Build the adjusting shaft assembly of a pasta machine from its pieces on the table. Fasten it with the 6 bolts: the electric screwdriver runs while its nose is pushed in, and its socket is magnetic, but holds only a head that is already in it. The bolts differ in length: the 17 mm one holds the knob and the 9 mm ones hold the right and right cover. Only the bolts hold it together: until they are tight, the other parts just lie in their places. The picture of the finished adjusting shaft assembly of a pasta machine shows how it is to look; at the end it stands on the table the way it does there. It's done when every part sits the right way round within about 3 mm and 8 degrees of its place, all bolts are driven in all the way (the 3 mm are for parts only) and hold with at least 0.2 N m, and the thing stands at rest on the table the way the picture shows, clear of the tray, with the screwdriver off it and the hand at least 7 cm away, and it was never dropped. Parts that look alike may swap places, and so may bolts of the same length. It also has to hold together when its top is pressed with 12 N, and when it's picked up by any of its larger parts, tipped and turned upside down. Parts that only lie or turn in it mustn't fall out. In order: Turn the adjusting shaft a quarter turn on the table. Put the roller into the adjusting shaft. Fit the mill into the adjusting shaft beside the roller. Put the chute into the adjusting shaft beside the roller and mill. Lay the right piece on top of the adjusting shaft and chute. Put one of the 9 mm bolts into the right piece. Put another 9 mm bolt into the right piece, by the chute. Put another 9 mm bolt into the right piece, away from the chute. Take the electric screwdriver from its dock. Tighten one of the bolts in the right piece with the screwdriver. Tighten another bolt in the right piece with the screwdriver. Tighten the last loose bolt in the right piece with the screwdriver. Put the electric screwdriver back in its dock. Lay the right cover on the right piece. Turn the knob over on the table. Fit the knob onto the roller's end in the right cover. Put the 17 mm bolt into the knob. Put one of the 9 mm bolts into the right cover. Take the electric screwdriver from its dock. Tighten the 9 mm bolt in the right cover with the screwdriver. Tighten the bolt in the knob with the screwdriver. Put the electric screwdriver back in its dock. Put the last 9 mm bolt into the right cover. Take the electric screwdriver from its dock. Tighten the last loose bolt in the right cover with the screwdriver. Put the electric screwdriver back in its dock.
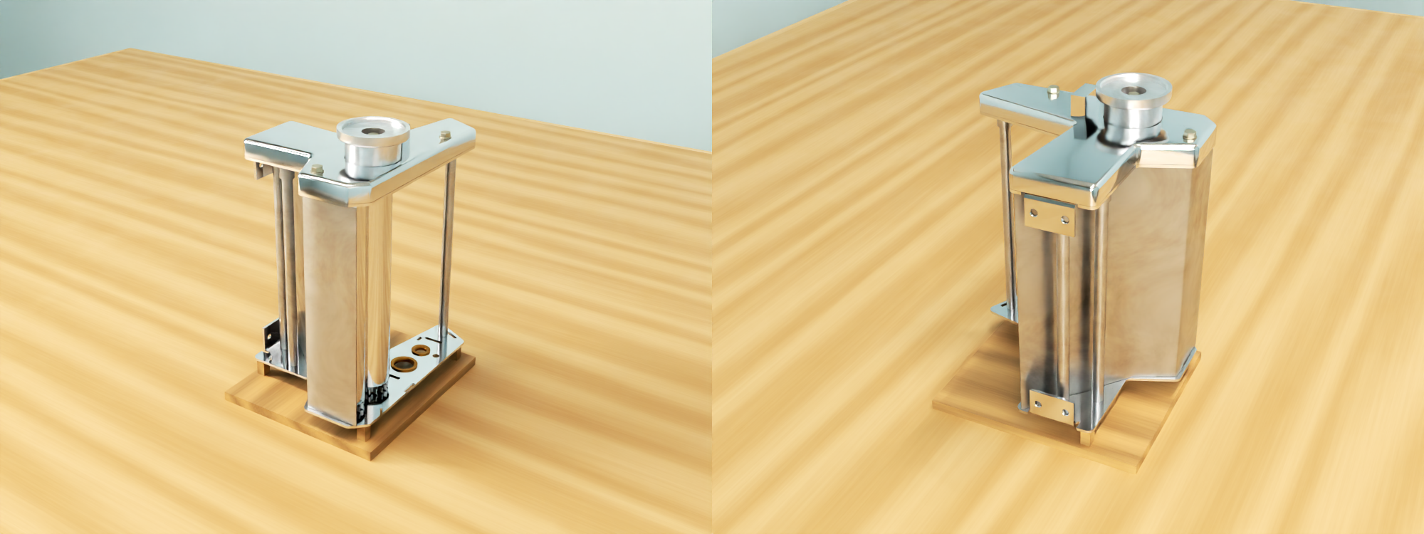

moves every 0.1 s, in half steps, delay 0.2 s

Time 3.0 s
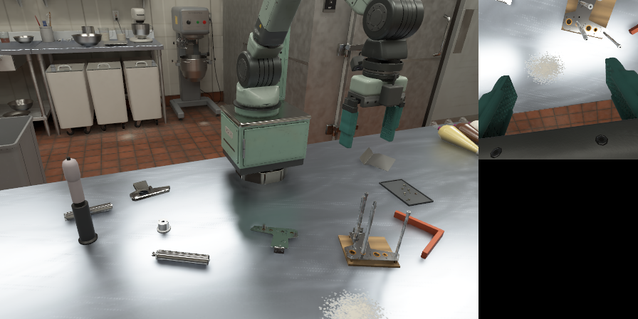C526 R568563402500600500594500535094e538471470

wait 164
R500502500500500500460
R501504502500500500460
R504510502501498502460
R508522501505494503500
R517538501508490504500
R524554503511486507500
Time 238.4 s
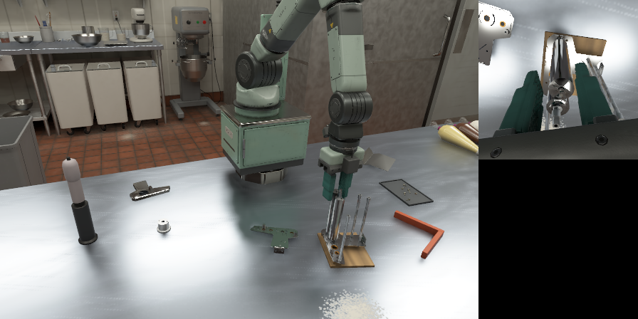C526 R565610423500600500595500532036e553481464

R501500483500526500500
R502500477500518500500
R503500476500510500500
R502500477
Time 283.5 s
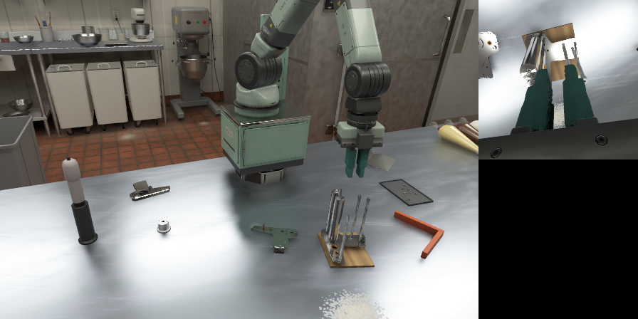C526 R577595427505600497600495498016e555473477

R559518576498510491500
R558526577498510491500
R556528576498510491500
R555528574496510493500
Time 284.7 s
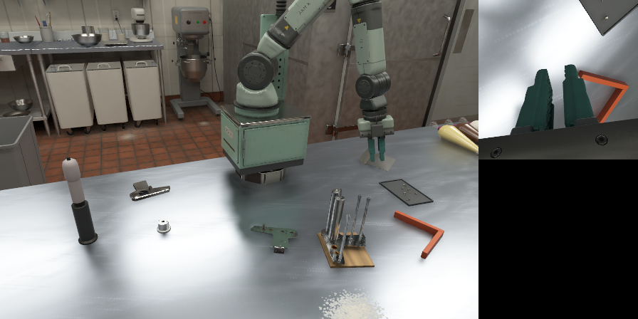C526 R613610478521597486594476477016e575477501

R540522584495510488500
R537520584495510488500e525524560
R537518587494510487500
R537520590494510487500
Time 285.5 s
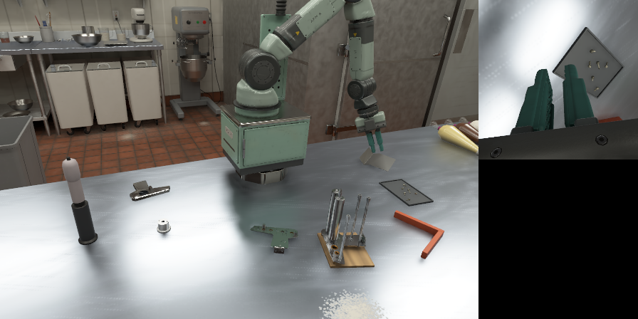C526 R630619515534590473584458465016e586488530

R524522593494510481500
R522522594494510481500e502546577
R522520594496510480500
R521518590496508480500
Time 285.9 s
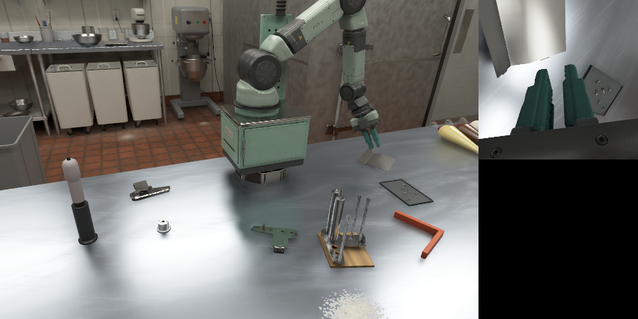C526 R636624534543584467575447461016e589496544

R516518581496508483500
R510514565498506486500
R506508545498504488500
R504502526499502493500
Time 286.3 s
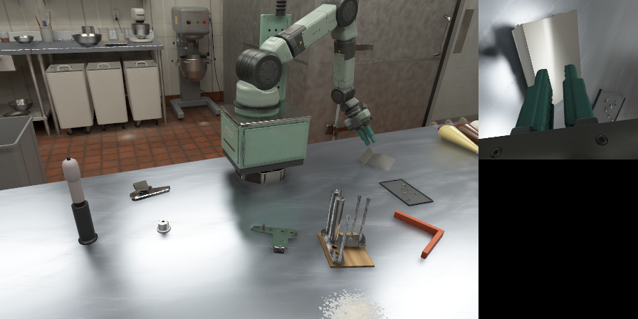C526 R640628553551576461564436458016e588506559

R502500512
hold
hold
hold
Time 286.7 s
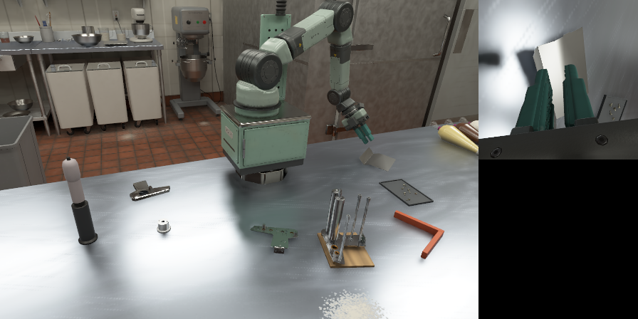C526 R641629560555573459559432457016e587510563

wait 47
R498502501
R494506502
R491512502
R490522503
R491526502499502498500
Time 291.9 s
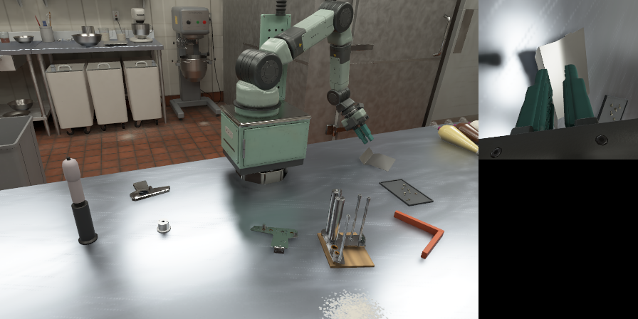C526 R640629560555573459559432457016e587510564

R494526500
R500524497502500499500
R502518496
R505508496
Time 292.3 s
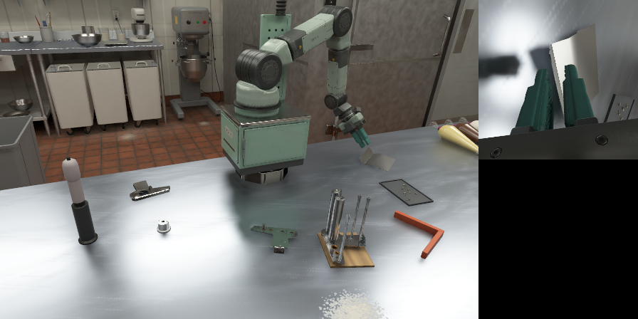C526 R639634560555573458559431457016e588514566

hold
hold
hold
hold
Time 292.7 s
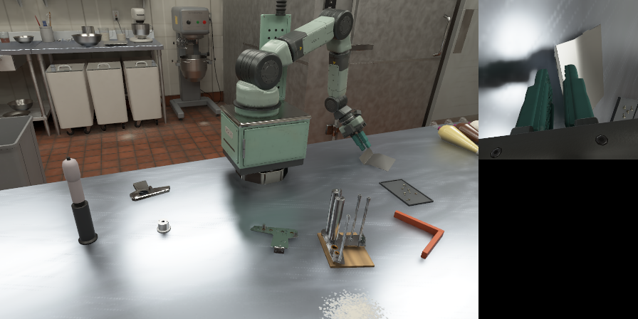C526 R639637560555573459559432457016e589516566

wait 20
R502502499
R503502497
R503504497
R503506497
R505506496
R505504496
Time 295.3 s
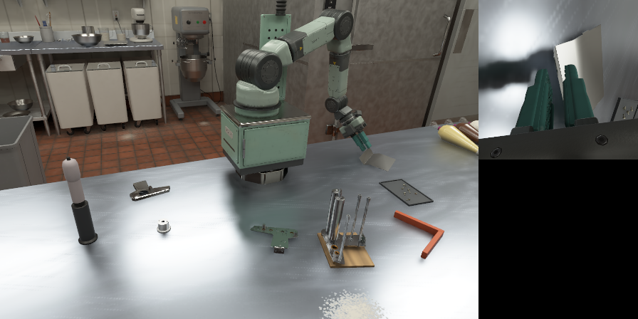C526 R640637559555573459559432457016e589517566

R503502497
hold
R503500500499500498484
hold
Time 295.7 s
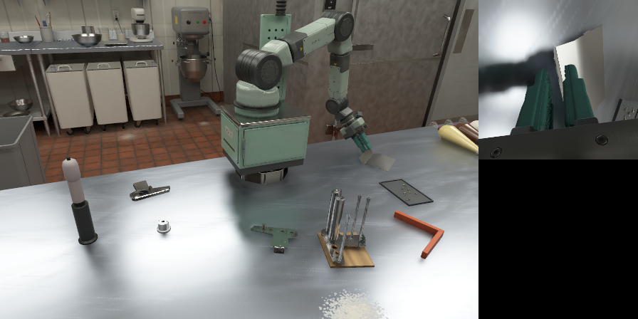C526 R640638559555573459559432457016e590518565

R500500500500500500500
hold
hold
hold
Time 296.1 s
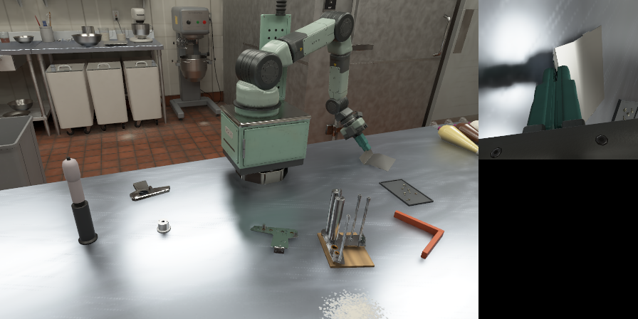C526 R641638559555572459558431457001e590518566

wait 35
R500498500
R500492497
R501482492501502502500
R503472482504502505500
R500462463509504508500
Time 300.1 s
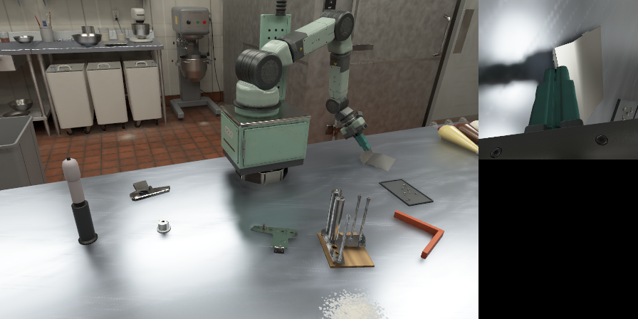C526 R641637558555573459559431457000e590517565

R500454448512504511500
R498450436516504513500
R498448426519506513500
R493448424519506513500
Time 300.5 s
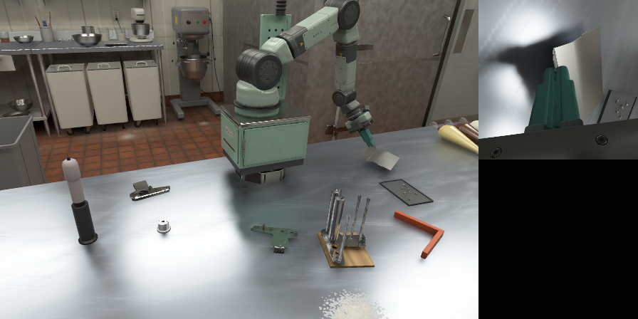C526 R641629550549579464562439450000e590507557

R491446421519504513500
R487448419519504510500
R484452419519504507500
R482454421521504506500
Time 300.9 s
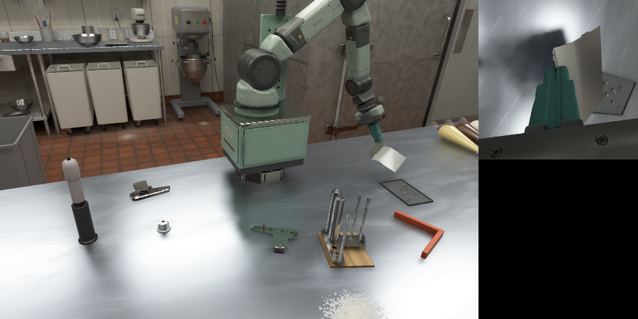C526 R639617533540588475565453440000e588492538

R481454422521504503500
R478454422520502502500
R475454421520502502500
R469454424520504499500
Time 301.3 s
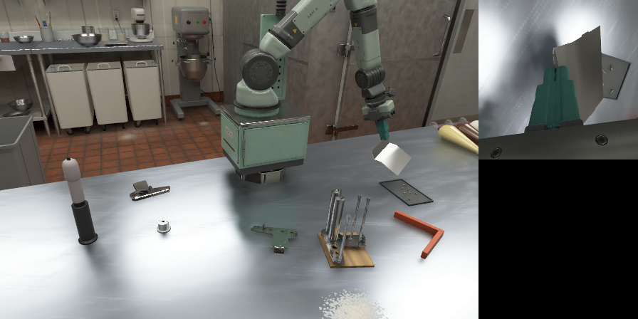C526 R635607516536592488564466432000e580480521

R467456423519504497500
R463456419519502494500
R464458423519502494500
R461456420519504492500
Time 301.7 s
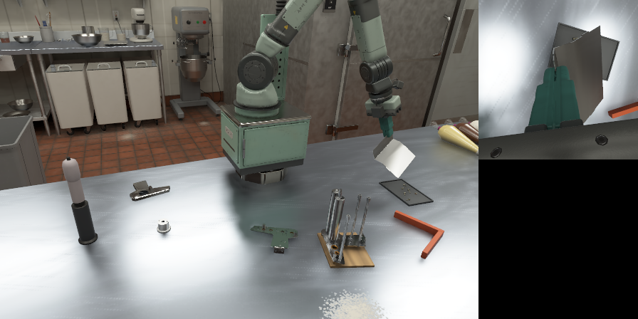C526 R629597500537593501563476426000e569472504

R458458426518502490500e434482456
R453460429518504487500
R452462431518504487500
R449464433517504486500
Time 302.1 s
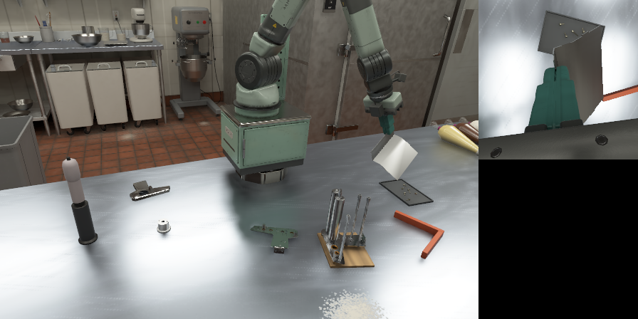C526 R620588484544589514560483422000e554468489

R447462435517504483500
R444462437516506481500
R440462438514506480500
R437460444514506480500
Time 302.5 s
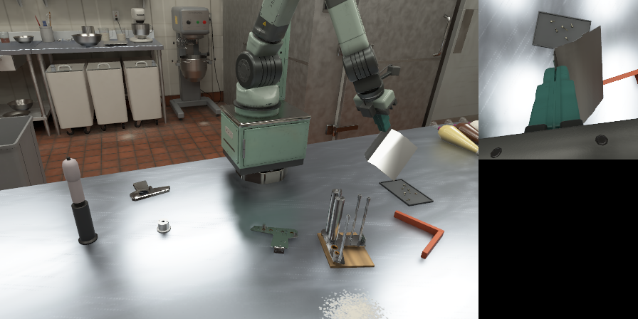C526 R609580469555580524555487418000e542465484

R432460448513508478500
R426462450513508476500
R427464454512508474500
R424466457512510474500
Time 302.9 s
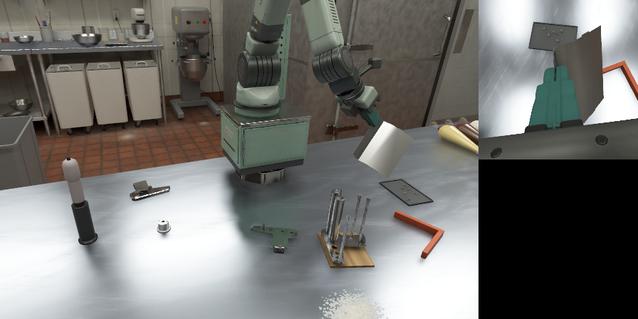C526 R594571457568567528548487413000e532464481

R422468464512512474500
R418474465512514474500
R416482469512514474500
R414492473513512476500
